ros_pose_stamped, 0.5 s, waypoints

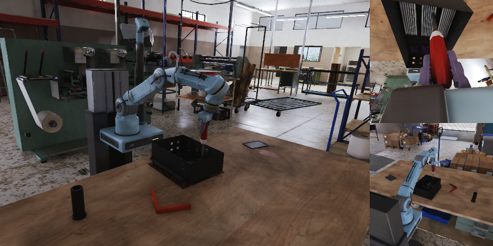R 698 6 246, -20 -5 -98, 25 -97 0, 27. Base. Camera 1338 -778 559, -67 69 -28, 70 71 4
pose: {position: {x: 0.6985, y: 0.0058, z: 0.2457}, orientation: {x: 0.986, y: 0.126, z: -0.105, w: 0.013}}
gripper: {position: 0.0267}
base: {forward: 0.0000, left: 0.0000, turn_left: 0.000}

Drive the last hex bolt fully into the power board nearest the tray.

pose: {position: {x: 0.6963, y: 0.0059, z: 0.2391}, orientation: {x: 0.986, y: 0.127, z: -0.104, w: 0.013}}
gripper: {position: 0.0003}
base: {forward: 0.0001, left: 0.0001, turn_left: -0.001}
